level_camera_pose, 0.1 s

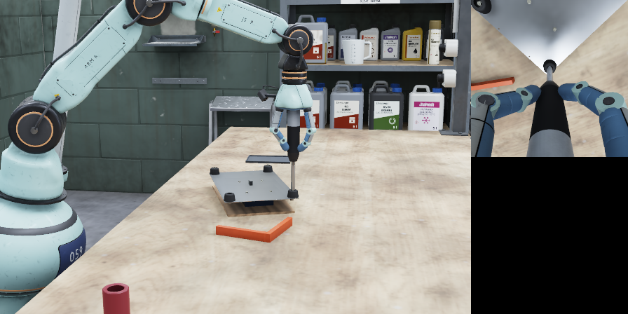R 136 314 1584, -1 100 0, 91 1 40, 24, tips 0 -19 145, 18 9 146, -17 11 147. Base. Camera 1244, 0 21 98, 100 1 0
R534578646499600500591501540024t500500500i500500500m500500500 B500500500

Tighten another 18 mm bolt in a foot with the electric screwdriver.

R534579646499600500591501540009t500527484i463483472m536479471
